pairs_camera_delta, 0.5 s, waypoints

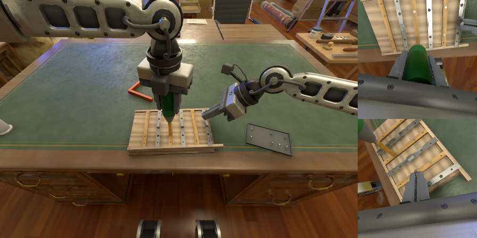R 90 -13 484, -65 39 65, 33 -62 71, 2. L -29 -33 400, 0 64 76, 95 24 -19, 38. Base. Head 0 50. Camera 460, 0 -64 -77

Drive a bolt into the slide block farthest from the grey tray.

R: position x=-48 y=-2 z=-2 rotation rx=+7.6 ry=-15.4 rz=-9.1 grip=-1 | L: position x=-1 y=+3 z=+4 rotation rx=-0.1 ry=+0.0 rz=+0.0 grip=-38
